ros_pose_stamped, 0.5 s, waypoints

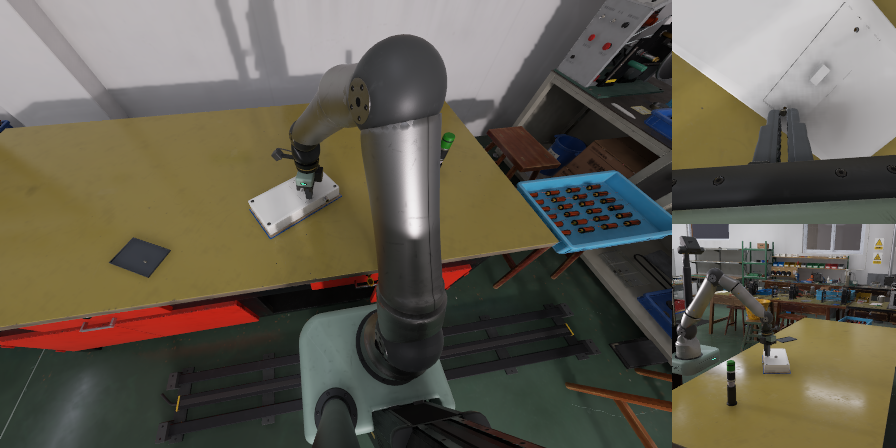R 509 147 76, 1 5 -100, 96 -28 0, 6. Base. Camera 2 139 644, 55 -9 -83, -16 -99 0
pose: {position: {x: 0.5092, y: 0.1466, z: 0.0757}, orientation: {x: -0.801, y: -0.599, z: -0.020, w: 0.015}}
gripper: {position: 0.0060}
base: {forward: 0.0000, left: 0.0000, turn_left: 0.000}

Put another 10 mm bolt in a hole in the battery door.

pose: {position: {x: 0.5093, y: 0.1466, z: 0.0714}, orientation: {x: -0.800, y: -0.599, z: -0.019, w: 0.014}}
gripper: {position: 0.0000}
base: {forward: 0.0000, left: -0.0003, turn_left: 0.000}
